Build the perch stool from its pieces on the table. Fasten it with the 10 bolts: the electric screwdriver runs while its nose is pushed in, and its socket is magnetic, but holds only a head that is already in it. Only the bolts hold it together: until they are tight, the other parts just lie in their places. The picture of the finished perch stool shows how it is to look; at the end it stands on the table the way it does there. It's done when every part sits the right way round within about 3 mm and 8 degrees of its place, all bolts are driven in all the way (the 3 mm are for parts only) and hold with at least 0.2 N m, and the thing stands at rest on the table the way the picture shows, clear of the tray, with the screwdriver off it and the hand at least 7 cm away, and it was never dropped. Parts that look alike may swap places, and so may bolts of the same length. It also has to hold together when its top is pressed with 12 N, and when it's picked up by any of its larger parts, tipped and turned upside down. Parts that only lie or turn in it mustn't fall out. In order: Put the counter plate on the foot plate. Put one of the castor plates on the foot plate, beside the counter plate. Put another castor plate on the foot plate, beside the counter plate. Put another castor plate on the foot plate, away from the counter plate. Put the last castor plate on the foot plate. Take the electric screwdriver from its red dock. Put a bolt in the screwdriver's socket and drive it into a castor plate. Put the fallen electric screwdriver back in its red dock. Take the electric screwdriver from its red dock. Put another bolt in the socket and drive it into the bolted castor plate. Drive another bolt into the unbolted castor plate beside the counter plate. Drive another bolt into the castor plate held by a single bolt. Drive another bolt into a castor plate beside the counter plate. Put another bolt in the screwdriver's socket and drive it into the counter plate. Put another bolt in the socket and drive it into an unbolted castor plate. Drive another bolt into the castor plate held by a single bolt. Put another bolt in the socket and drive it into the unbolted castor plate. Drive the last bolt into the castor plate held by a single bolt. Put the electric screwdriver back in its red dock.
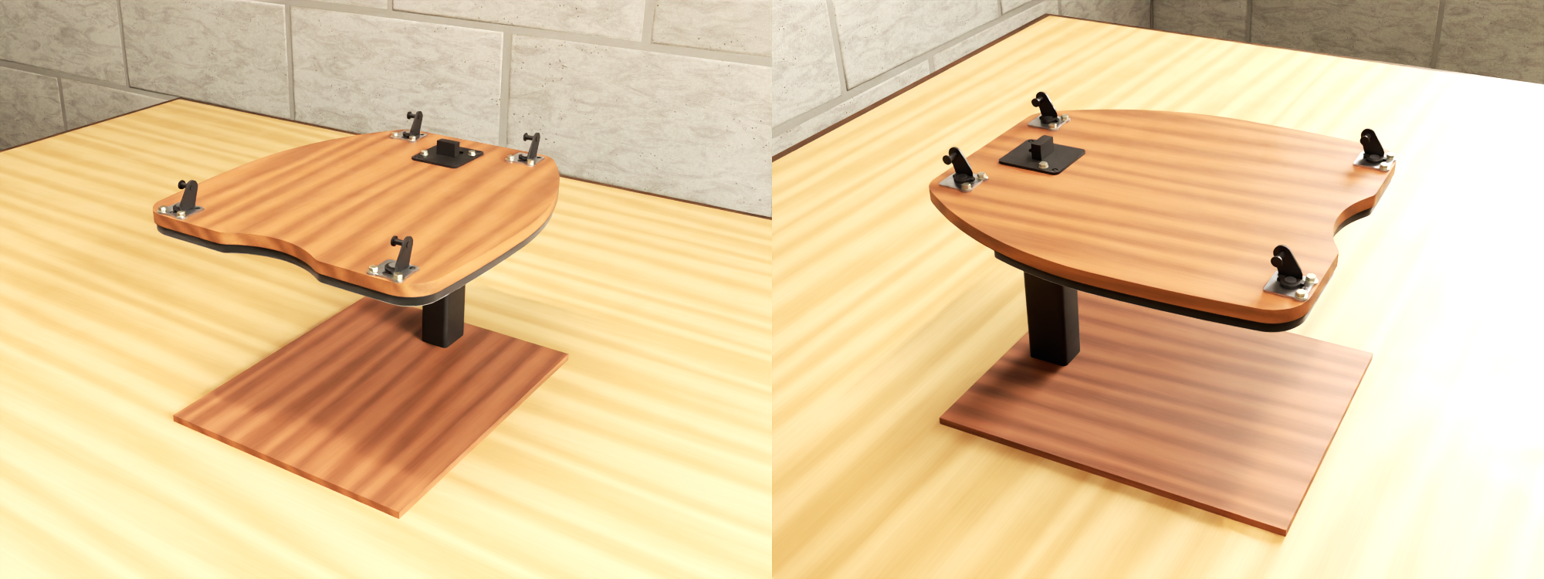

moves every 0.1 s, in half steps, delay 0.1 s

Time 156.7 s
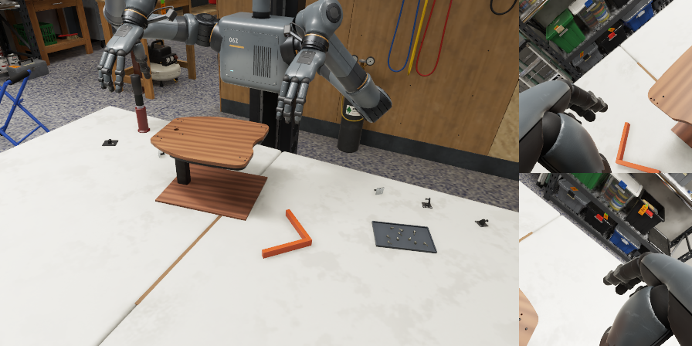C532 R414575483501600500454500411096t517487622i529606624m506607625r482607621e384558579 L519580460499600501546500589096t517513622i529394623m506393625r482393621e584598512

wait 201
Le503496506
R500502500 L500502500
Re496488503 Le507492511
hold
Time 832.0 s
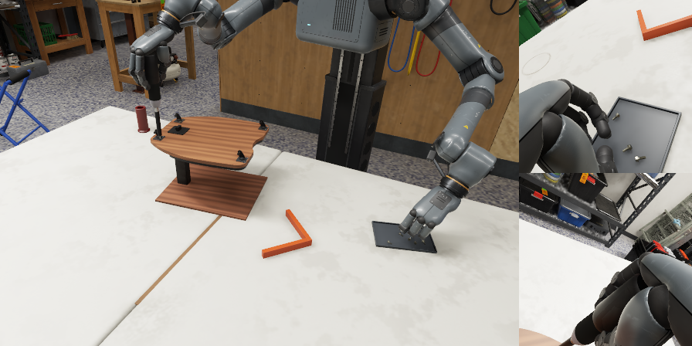C532 R431572471496600495418494443017t509528622i525563624m506561624r486543556e463561572 L595648426486597519573497569000t517465607i525442608m506456575r487460566e657572509

hold
R500498500
R500500500
R500502500
R500502500
R500502502
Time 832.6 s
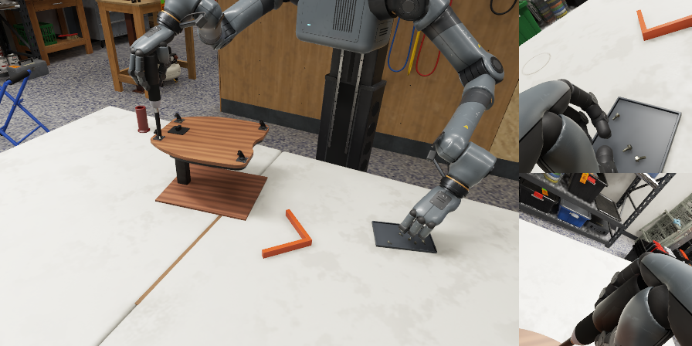C532 R430573471496600495418494443017t509528622i525563624m506561624r486543556e463561572 L595648426486597519573497569000t517465607i525442608m506456575r487460566e657572509

hold
R500500502
R500500500
hold
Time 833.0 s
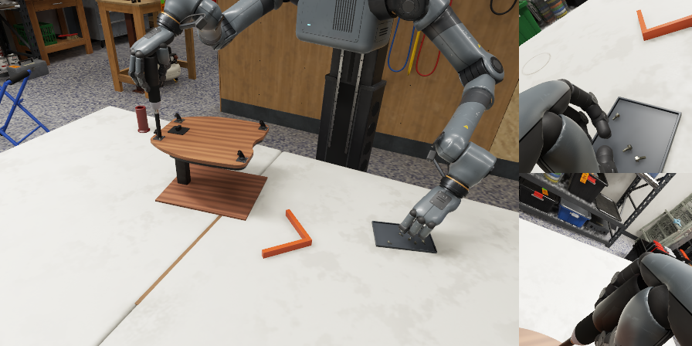C532 R430573471496600495418494443017t509528622i525563624m506561624r486543556e463562572 L595648426486597519573497569000t517465607i525442608m506456575r487460566e657572509

R502500500
R502502502t509534486
hold
hold
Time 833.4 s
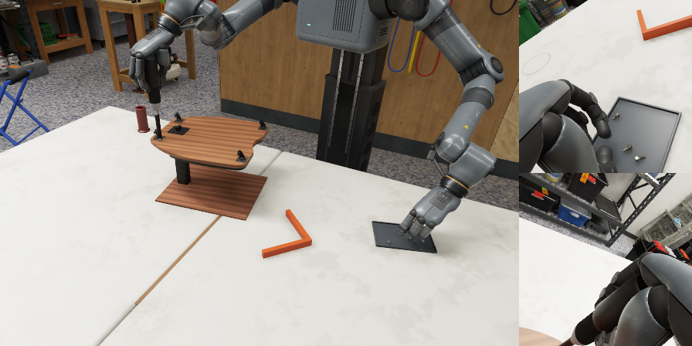C532 R430574471496600495418494443017t508528622i525563624m506561624r486543556e463562572 L595648426486597519573497569000t517465607i525442608m506456575r487460566e657572509

hold
hold
Rt510534487
hold
hold
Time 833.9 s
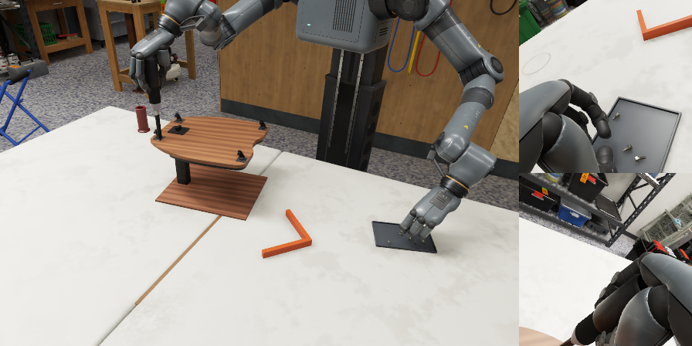C532 R430574471496600495418494443017t508528622i525563624m506561624r486543556e463562572 L595648426486597519573497569000t517465607i525442608m506456575r487460566e657572509

hold
hold
R500500500
R500504500
R500510500
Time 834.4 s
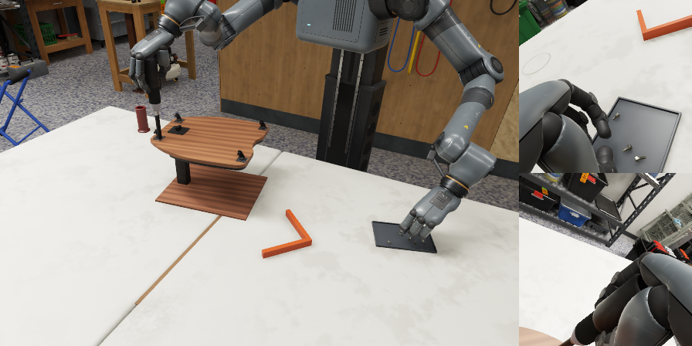C532 R430575471496600494418493443017t508528622i525563624m506561624r486543556e463562572 L595648426486597519573497569000t517465607i525442608m506456575r487460566e657572509

R500514500
R500518500
R498522500
R498526500 L498500498
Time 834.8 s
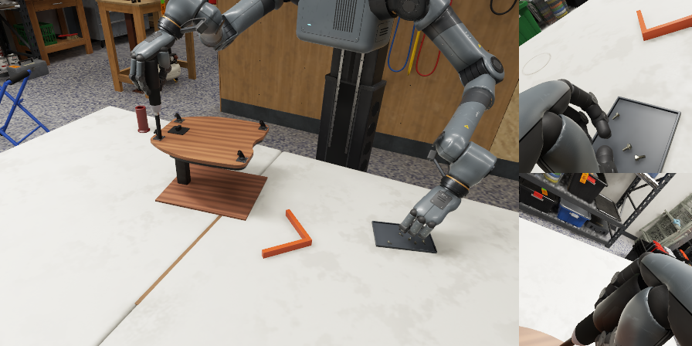C532 R430576471495600494418493443017t508528622i525563624m506561624r486543556e463563573 L595648426486597519573497569000t517465607i525442608m506456575r487460566e657572509

R500528500
R500530500
R498534500
Rt513535485i499482493
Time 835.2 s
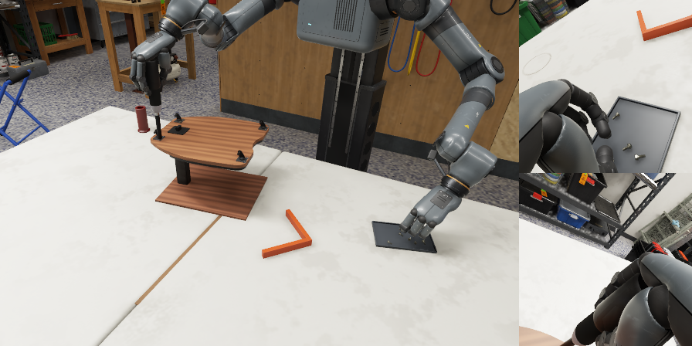C532 R431576471495600493418492443017t508528622i525563624m506561624r486543556e464563573 L596648426486597519573497569000t517465607i525442608m506456575r487460566e657572509

R496536500
R496538500
hold
R496538498
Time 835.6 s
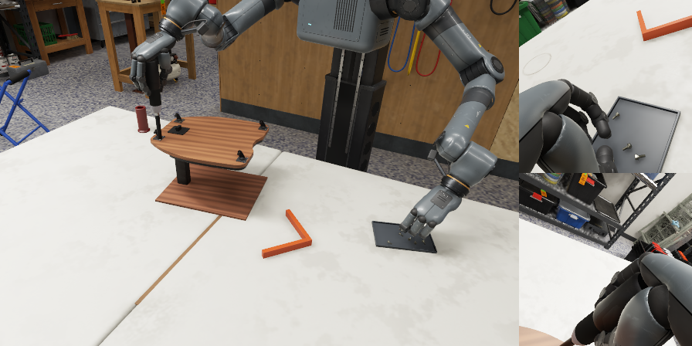C532 R431576471495600493418492443017t510528622i525563624m506560623r486543556e464563573 L596648426486597519573497569000t517465607i525442608m506456575r487460566e657572509

R496538498
hold
R496540500504500499500
hold
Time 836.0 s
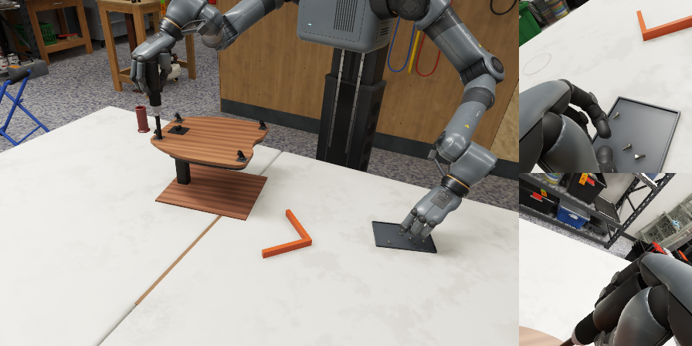C532 R430576471494600494418492443017t510528622i525563624m506560623r486543556e464563573 L596648426486597519573497569000t517465607i525442608m506456575r487460566e657572509

R496540500504500499500
hold
hold
hold
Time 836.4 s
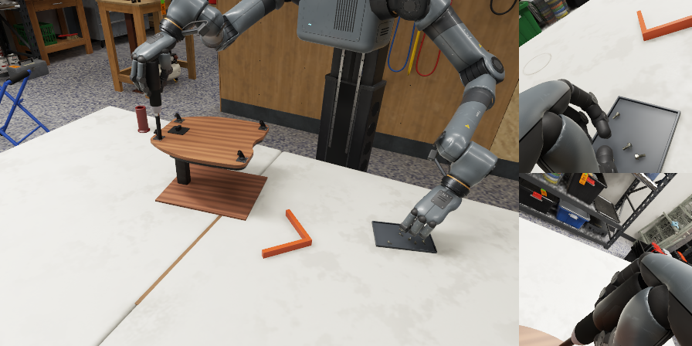C532 R431576471494600494419492443017t510528622i525563624m506560623r486543556e464563573 L596648426486597519573497569000t517465607i525442608m506456575r487460566e657572509

hold
hold
hold
hold
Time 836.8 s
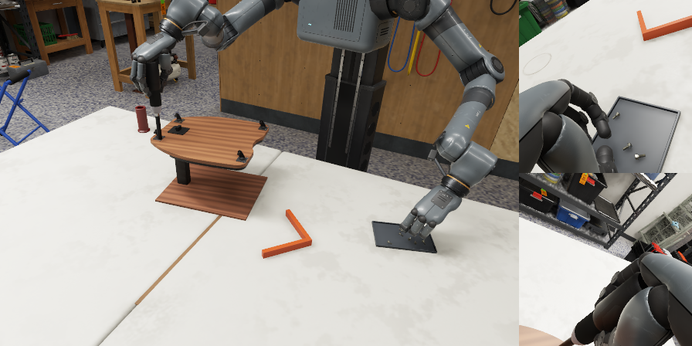C532 R431576471494600494419492443017t510528622i525563624m506560623r486543556e464563573 L596648426486597519573497569000t517465607i525442608m506456575r487460566e657572509

R496540500
hold
hold
R494540499
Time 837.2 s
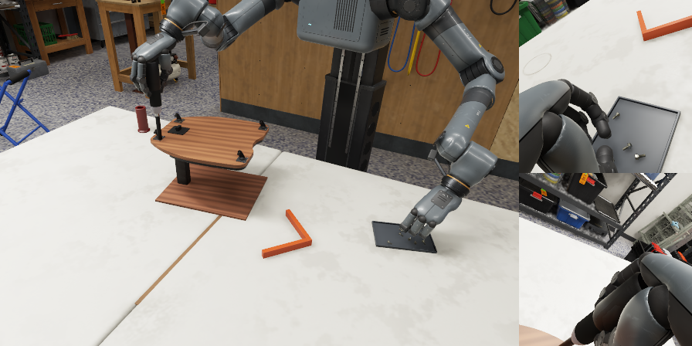C532 R431577471494600494419492443017t510528622i525564624m506560623r486543556e464563573 L596648426486597519573497569000t517465607i525442608m506456575r487460566e657572509

hold
hold
hold
R496540500
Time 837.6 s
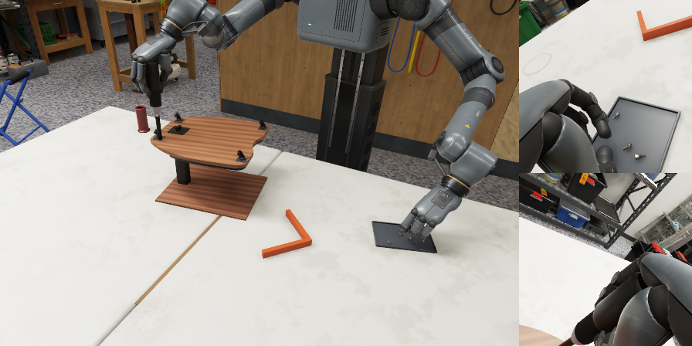C532 R431577471494600494419492443017t510528622i525564624m506560623r486543556e464563573 L596648426486597519573497569000t517465607i525442608m506456575r487460566e657572509

hold
hold
R494540499
hold
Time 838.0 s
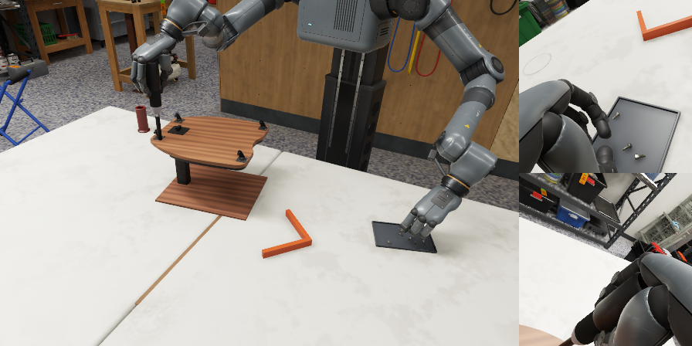C532 R430577471494600494419491442016t506529621i525563624m506561624r486543556e464563573 L596648426486597519573497569000t517465607i525442608m506456575r487460566e657572509

R496540500t514534486
R498540502504502497500
hold
hold
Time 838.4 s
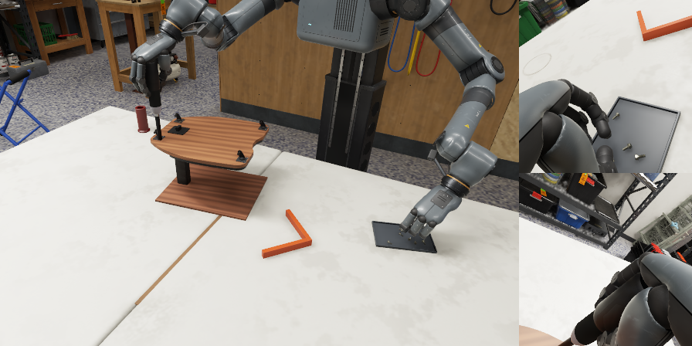C532 R430577471493600494419491443016t507529621i525563624m506560623r486543556e464563573 L596648426486597519573497569000t517465607i525442608m506456575r487460566e657572509

hold
hold
hold
hold
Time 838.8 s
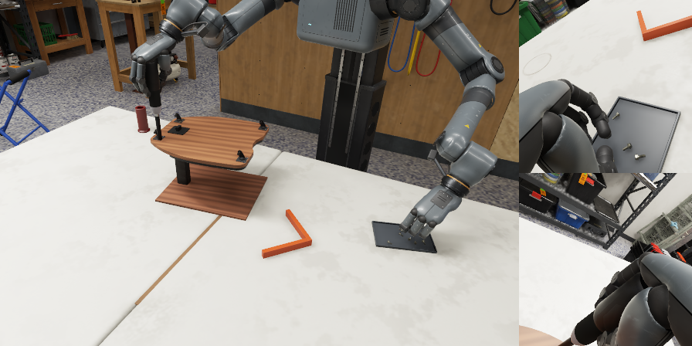C532 R430577471493600494419491443016t507529621i525563624m506560623r486543556e464563573 L596648426486597519573497569000t517465607i525442608m506456575r487460566e657572509

hold
hold
hold
hold
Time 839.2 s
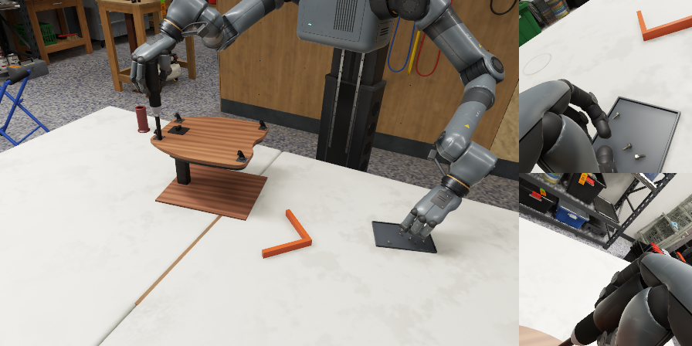C532 R430577471493600494419491443016t507529621i525563624m506560623r486543556e464563573 L596648426486597519573497569000t517465607i525442608m506456575r487460566e657572509

hold
hold
hold
hold
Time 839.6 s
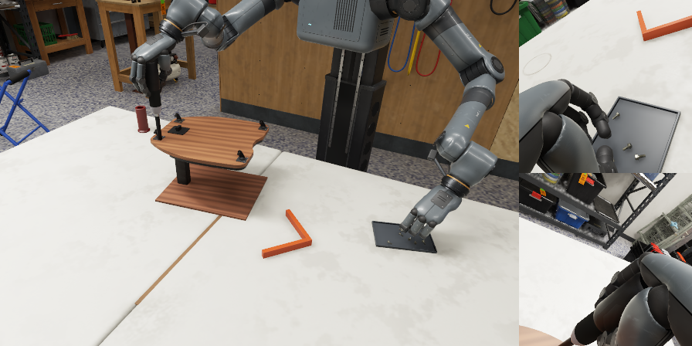C532 R430577471493600494419491443016t507529621i525563624m506560623r486543556e464563573 L596648426486597519573497569000t517465607i525442608m506456575r487460566e657572509

hold
hold
hold
hold
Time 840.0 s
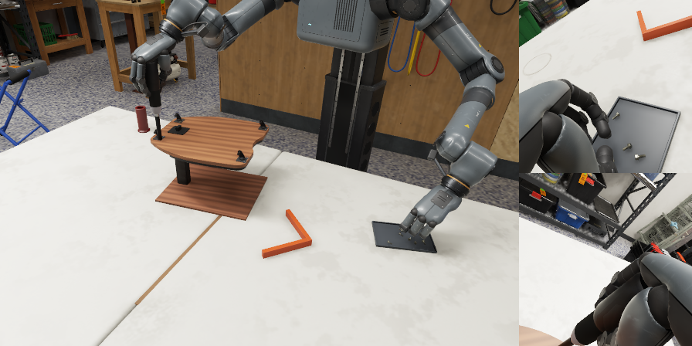C532 R430577471493600494419491443016t507529621i525563624m506560623r486543556e464563573 L596648426486597519573497569000t517465607i525442608m506456575r487460566e657572509

hold
R498532500 L494508501
R498514500 L489516507502498498500
R498496500 L487522510504496497500
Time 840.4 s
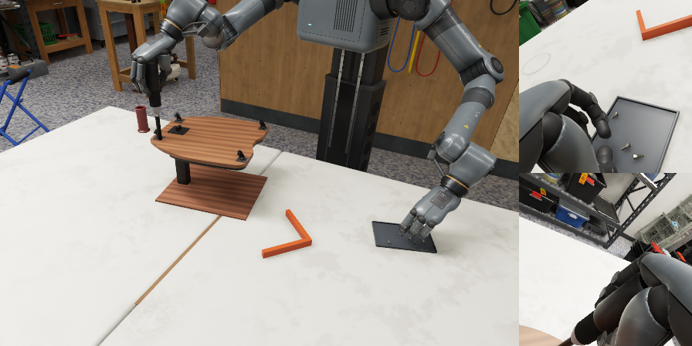C532 R430577471494600495418492443016t508529621i525564624m506560624r486543556e464563573 L595650427486597519572496569000t517465607i525442608m506456575r487460566e656573509

R498480500 L487524510504494497500
R502468502 L491522509502494496500
R504450502 L497518506502494496500
R510446501 L501512504
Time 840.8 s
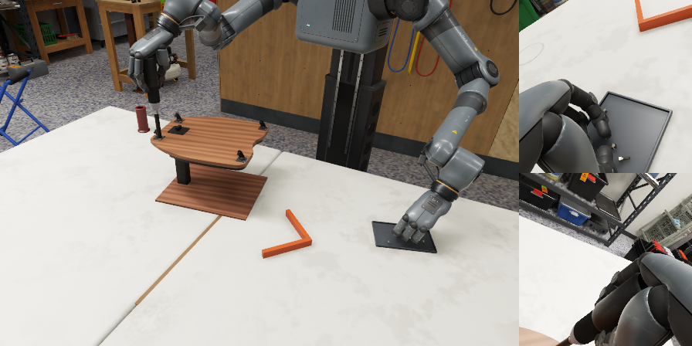C532 R430570471495600496418493443017t509529622i525564625m506560624r486543556e463561571 L593654429488597522569492572000t517465607i525442608m506456575r487460566e655575510

R514458500500496500500
R531468498500492500500t510535486m500486493
R553476497500488500500
R575482493500484500500
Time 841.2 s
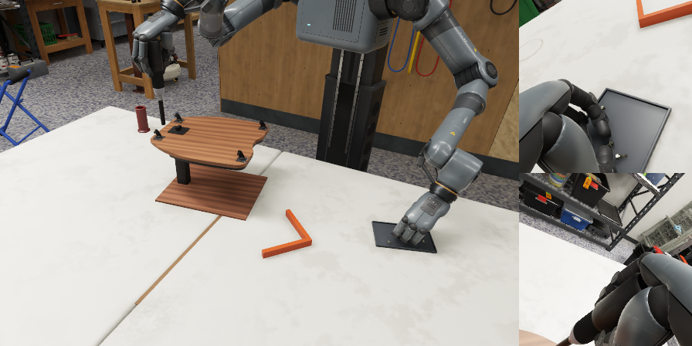C532 R437563470495600495422493438016t509529622i525564625m506560624r486543556e463559569 L593655429489597522569492572000t517465607i525442608m506456575r487460566e654576510

R590486493500484500500t509535486
R598486492500484498500e512506485
R602484491500484498500
R602484493502484500500t510534486
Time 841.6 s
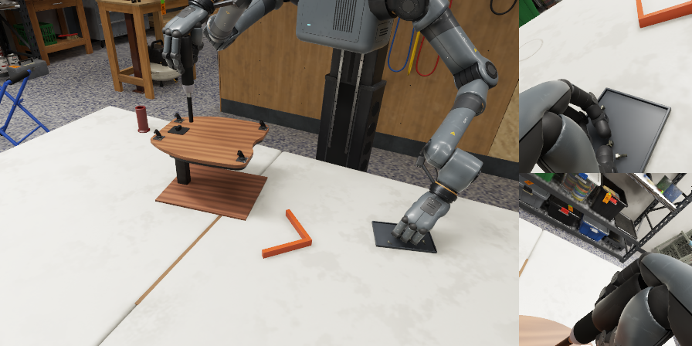C532 R458560469496600495430493429016t508530622i525564625m506560624r486543556e466561566 L593655429488597522569492572000t517465607i525442608m506456575r487460566e654576510

R604486493502484500500
R604488493500484498500
R602490493500484498500
R600494492500484500500
